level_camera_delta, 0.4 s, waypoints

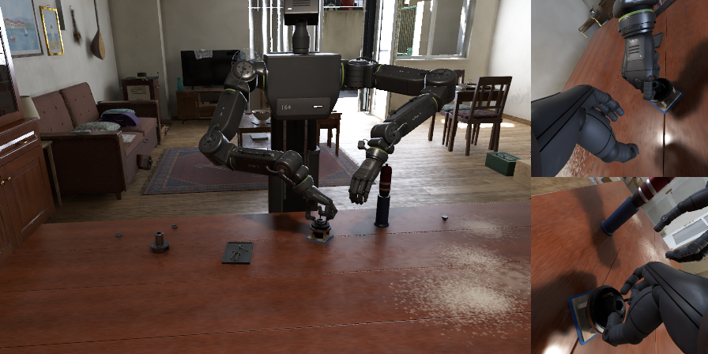R 160 527 1086, 1 99 -14, 100 -1 -4, 18, tips 14 18 90, 14 61 91, 5 37 59, -9 34 51, -18 34 47. L 274 450 1089, 0 100 1, 71 0 70, 44, tips 13 -11 104, 18 -68 105, 3 -67 105, -10 -68 102, -23 -69 92. Base. Camera 582, 0 33 94, 100 1 0

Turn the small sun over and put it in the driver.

R498469479t500500500i500500500m500500503r500499504l500500502 L500500500500500500501t500500500i500500500m500500500r500500500 B500500500
